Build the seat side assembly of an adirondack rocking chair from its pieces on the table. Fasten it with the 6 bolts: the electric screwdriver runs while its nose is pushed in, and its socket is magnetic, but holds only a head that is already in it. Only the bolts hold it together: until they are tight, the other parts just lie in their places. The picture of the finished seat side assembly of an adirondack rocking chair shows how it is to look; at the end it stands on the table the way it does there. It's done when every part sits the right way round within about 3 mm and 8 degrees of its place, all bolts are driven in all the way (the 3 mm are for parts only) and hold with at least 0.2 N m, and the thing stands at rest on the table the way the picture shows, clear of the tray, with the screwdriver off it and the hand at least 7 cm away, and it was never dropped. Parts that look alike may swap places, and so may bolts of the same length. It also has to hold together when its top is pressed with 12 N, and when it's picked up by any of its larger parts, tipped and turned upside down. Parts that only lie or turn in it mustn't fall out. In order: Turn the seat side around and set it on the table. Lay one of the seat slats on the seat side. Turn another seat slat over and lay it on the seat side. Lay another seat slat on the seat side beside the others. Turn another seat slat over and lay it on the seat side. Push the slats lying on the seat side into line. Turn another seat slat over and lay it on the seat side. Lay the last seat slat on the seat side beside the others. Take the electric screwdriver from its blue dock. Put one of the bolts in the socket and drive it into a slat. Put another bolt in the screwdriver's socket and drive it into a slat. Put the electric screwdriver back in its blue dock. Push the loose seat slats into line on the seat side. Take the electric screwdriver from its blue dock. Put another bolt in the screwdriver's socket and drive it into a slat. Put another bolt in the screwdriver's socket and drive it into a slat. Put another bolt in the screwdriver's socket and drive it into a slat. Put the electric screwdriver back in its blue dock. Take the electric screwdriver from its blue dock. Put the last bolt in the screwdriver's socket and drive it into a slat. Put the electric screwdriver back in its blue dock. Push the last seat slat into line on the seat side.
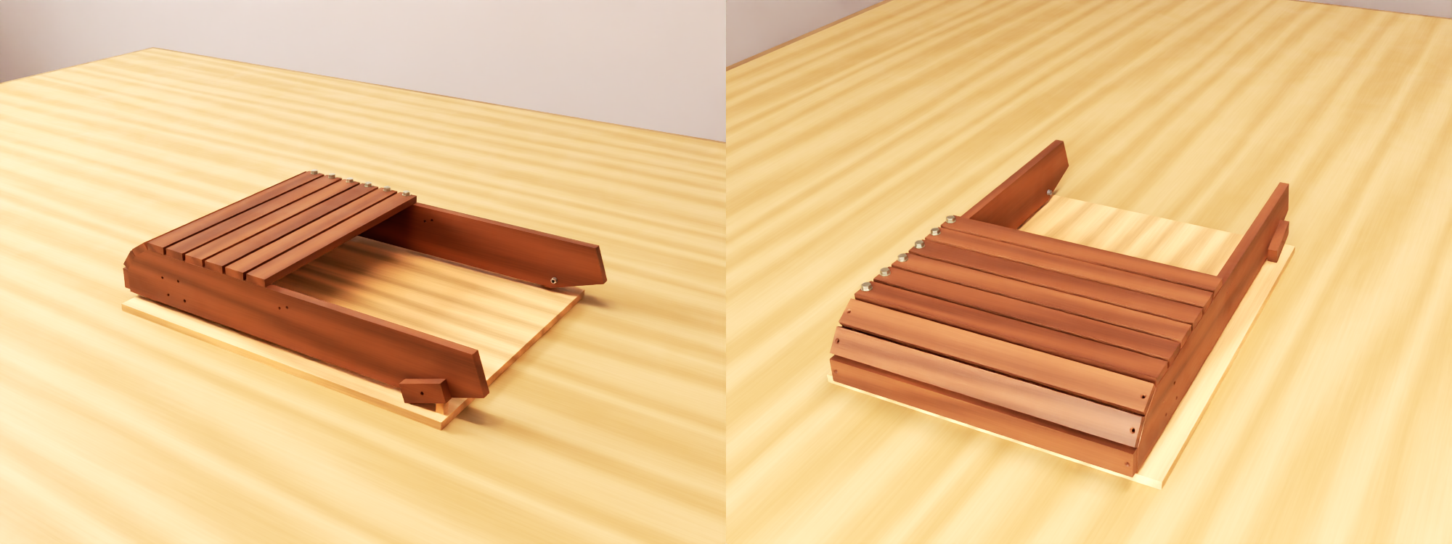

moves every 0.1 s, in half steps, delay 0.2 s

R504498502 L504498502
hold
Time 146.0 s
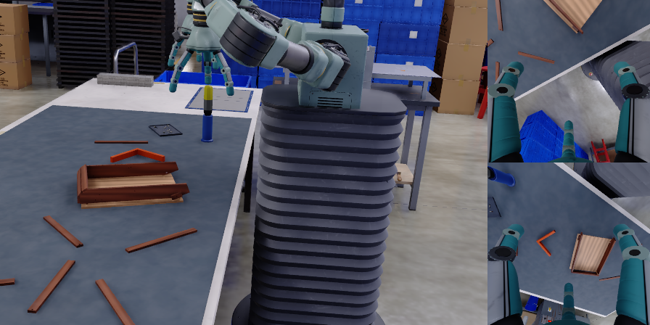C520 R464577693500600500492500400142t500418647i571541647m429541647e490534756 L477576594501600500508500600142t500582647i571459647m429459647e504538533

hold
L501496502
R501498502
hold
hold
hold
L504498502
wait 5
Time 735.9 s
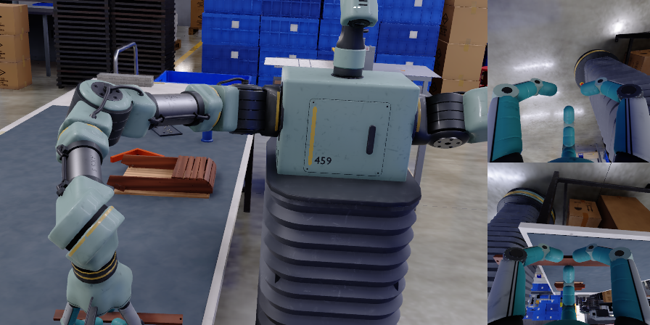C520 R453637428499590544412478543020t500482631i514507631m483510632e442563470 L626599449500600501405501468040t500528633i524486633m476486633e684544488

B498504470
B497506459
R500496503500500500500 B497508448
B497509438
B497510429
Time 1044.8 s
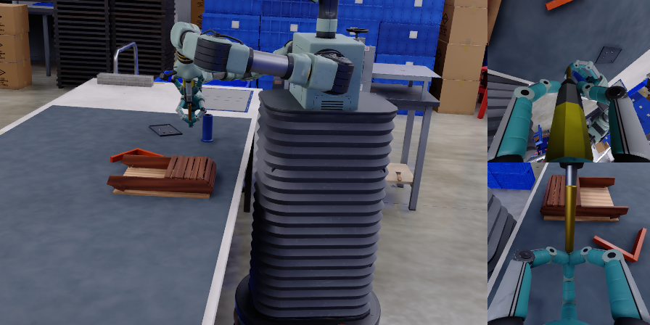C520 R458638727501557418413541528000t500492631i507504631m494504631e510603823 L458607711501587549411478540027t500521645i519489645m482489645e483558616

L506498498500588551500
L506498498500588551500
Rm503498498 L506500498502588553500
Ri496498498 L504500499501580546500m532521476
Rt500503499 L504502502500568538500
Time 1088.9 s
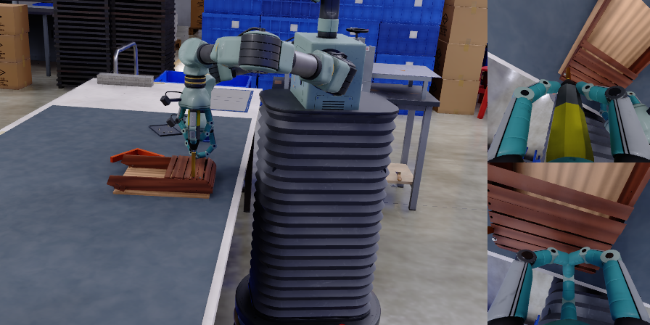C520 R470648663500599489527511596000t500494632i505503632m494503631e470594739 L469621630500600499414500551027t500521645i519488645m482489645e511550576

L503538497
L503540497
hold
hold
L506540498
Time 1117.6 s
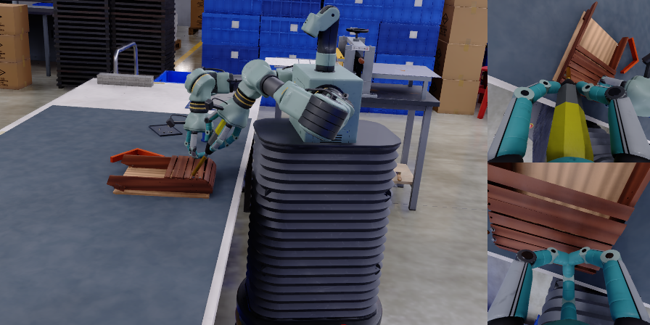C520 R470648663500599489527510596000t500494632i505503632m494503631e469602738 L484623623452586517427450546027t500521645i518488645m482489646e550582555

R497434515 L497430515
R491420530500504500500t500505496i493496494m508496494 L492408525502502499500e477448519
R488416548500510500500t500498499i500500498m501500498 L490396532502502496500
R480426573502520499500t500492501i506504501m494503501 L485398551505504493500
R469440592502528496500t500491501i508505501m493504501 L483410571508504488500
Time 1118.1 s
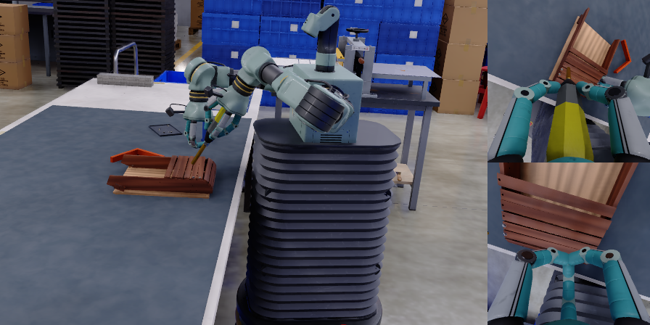C520 R468637666500599489528510595000t500493632i506503631m494503631e469594741 L483611626452586518427450546027t500521645i518488645m482489646e547575558

R460462610502536496500m494504502 L477426593512506483500
R454480625503540495500e503498603 L472438608515508480500
R453492633505544496500 L466444617515510477500
R453496636505546496500 L463448620515510477500
R455496635503546497500 L463452623517510476500e408460587
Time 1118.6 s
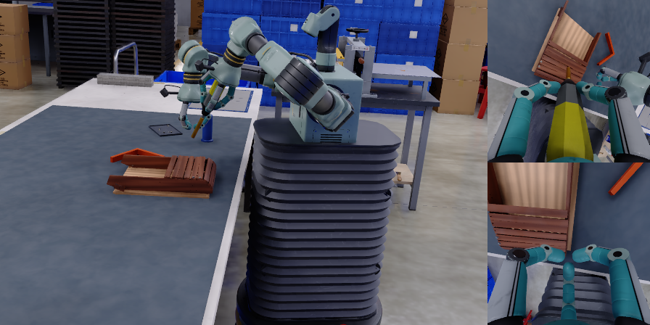C520 R460629687500600491549508587015t500484633i513508632m487507633e469590760 L478596643463589526424455546027t500521645i518488645m482489646e532562569

R457496635503546497500 L461456624517510476500
R457494635503546497500 L461456624517510476500
R454496637505546496500 L460454625517510476500
R454498637505546496500 L461452624517510476500
R456500636505546496500 L466452623517510476500
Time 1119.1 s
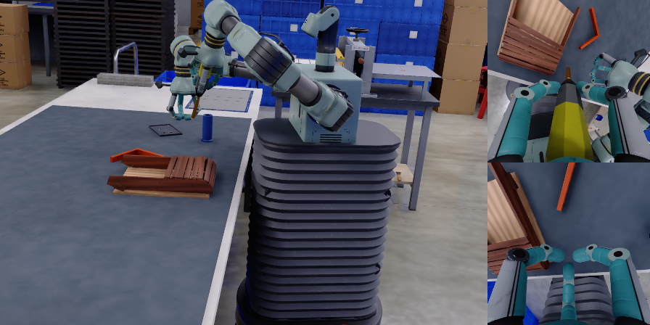C520 R451629713499600493574505567015t500484633i514508633m487508633e474590781 L470588667480590538420463547027t500521645i518488645m482489646e514555587

R457500635503546497500 L468452613516510479500
R459498636504546499500 L473456599513508481500
R459496636504546499500e539502567 L478466577511506486500
R456492633504546499500 L484474557510504490500
R455494632504546499500 L491484533
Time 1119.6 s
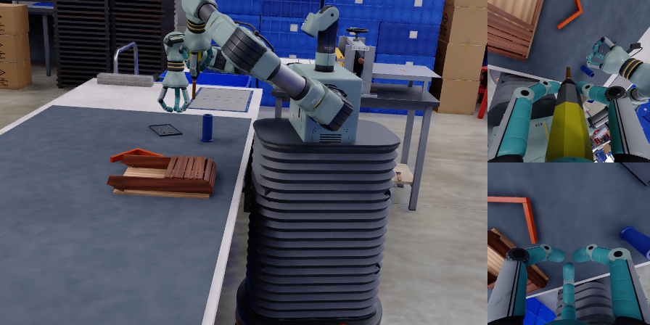C520 R441630740500600495591502541015t500484633i514508633m487508633e482589798 L463580690496588547418470548027t500521645i518488645m482489646e502552606

R455496632504546499500 L497490515503502497500
R458498632504546499500
R458498632504546499500
R456496631504546499500
R454498627506546501500
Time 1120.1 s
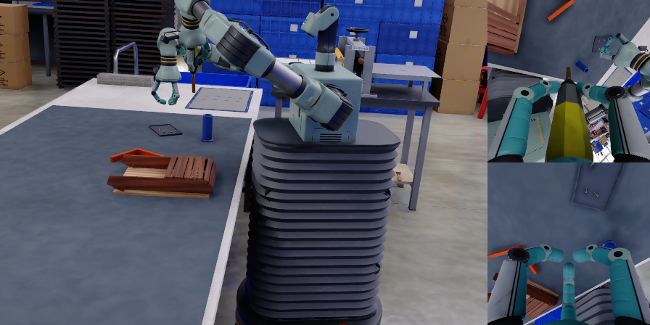C520 R432629767500600497599500510015t500484633i514508633m487508633e488588807 L462578694499587550418471549027t500521645i518488645m482489646e499552610

R458504619506544501500
R460514610504540502500 L502496496
R468530590503532500500
R477546567503524500500
R490568542
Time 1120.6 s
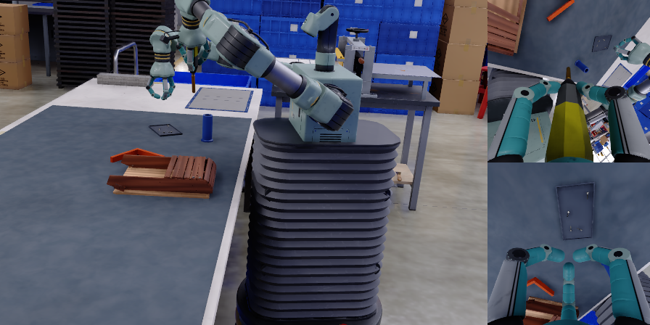C520 R423631790500600499598500481015t500484633i514508633m487508633e490588809 L462578694499587550418471549027t500521645i518488645m482489646e499552610

R498584520
R502588506
R504582499
R506564498e501550502
R506546498 Le500500503
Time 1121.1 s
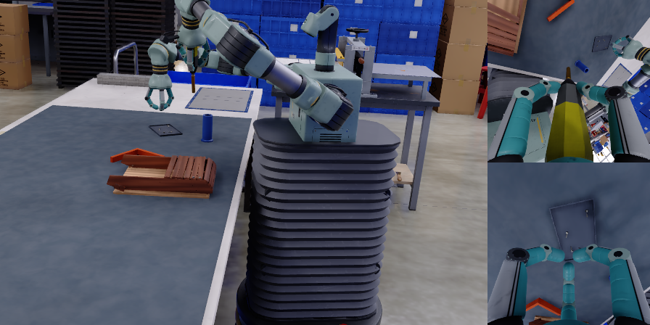C520 R421647796500600500597500476015t500484633i514508633m487508633e490596810 L462578694499587550418471549027t500521645i518488645m482489646e499552610

R506526498
hold
R503502497
hold
hold
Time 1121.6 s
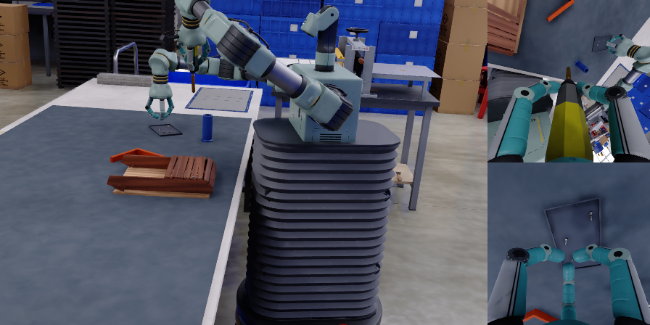C520 R422654796500600501597500476015t500484633i514508633m487508633e491601811 L462578694499587550418471549027t500521645i518488645m482489646e500551610

hold
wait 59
R500502497500506500500
R499510496498512501500
R497524493498524501500
R494538492500532503500
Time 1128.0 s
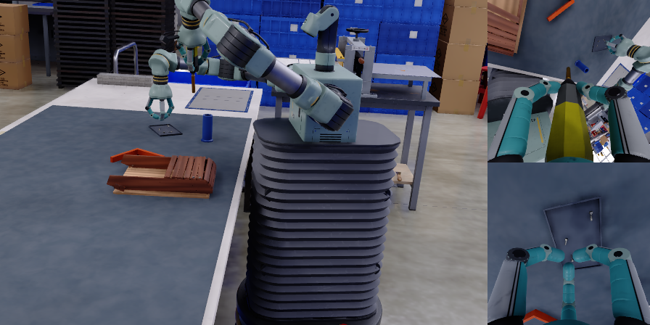C520 R421654796500600500596500474015t500484633i514508633m487508633e490601810 L462578694499587550418471549027t500521645i518488645m482489646e500552610

R494546492501532502500
R497548493500526500500
R499542496
R502532496500508500500
R502520499
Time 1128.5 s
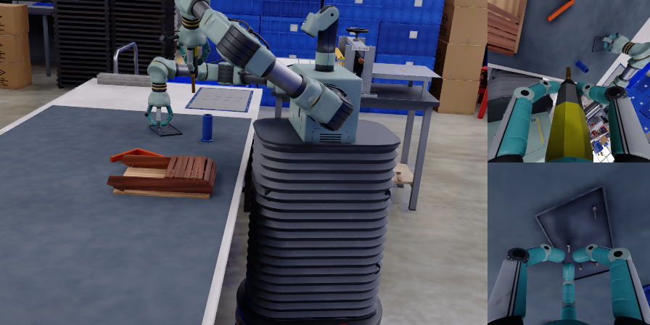C520 R420663794500600500590500456015t500484633i514508633m487508633e490607809 L462578694499587550418471549027t500521645i518488645m482489646e500552610

R502510499
R502504499 Li468523473
hold
hold
Rt500500501m501500500 Lm532521475
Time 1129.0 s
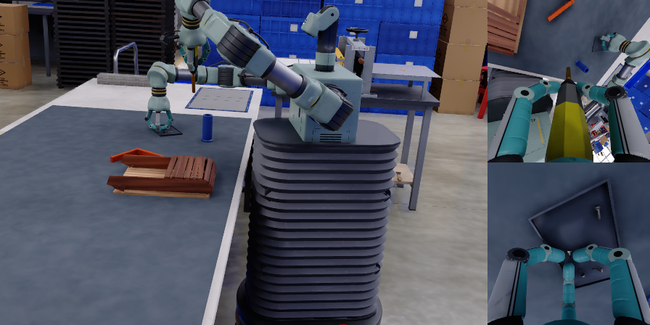C520 R420666795499600500589501455015t500485632i513508632m487508633e490608809 L462578694499587550418471549027t500521645i519488645m482489646e500552610

Rt500501500i498499499m502499499
Rt500504498i494496496m506496496
R504502499t500507496i490494493m509494493
Rt500507496i490494493m509494493
Rt500505498i493496496m507496496
Rt500504499
hold
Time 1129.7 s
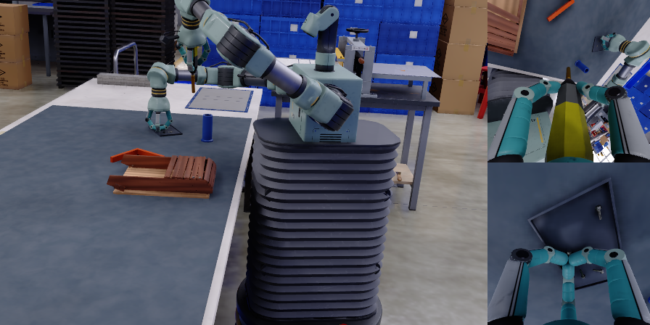C520 R420666795499600500589501455001t500490629i507504628m494503628e490609809 L462578694499587550418471549027t500521645i518488645m482489646e500552610

Rt500505498i494496496m506497497
Ri493495496
Rt500505497i493495495
Rt500504499i495497497m505498498
Rt500501500i498499499m502500500
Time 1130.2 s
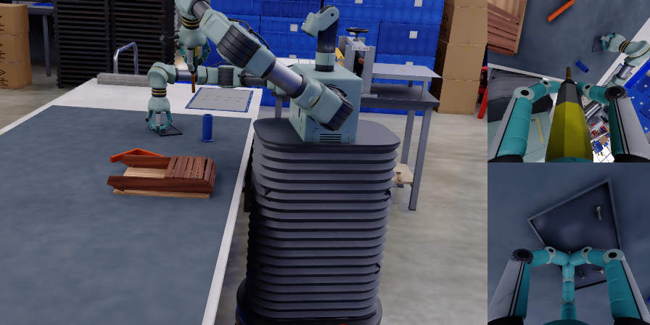C520 R420666795499600500589501455000t500491630i507504630m494503629e490609809 L462578694499587550418471549027t500521645i518488645m482489646e500552610

Rt500501501m501500500
hold
hold
Rt500502500 Li467522473
Rm502499499
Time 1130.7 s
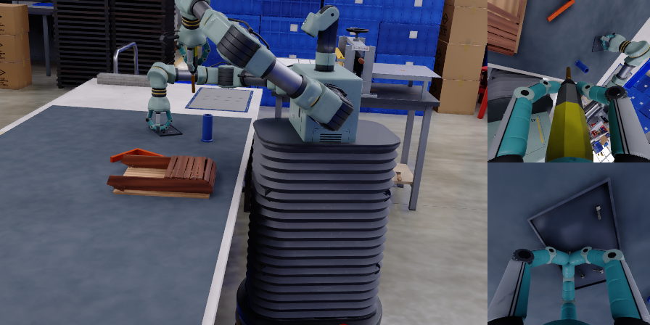C520 R420666795499600500589501455000t500491631i507504631m494503630e490609809 L462578694499587550418471549027t500521645i518488645m482489646e500552610

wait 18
R503496497
R503494497
R502482496t500502499
R500464497500498500500
R502444490498490501500
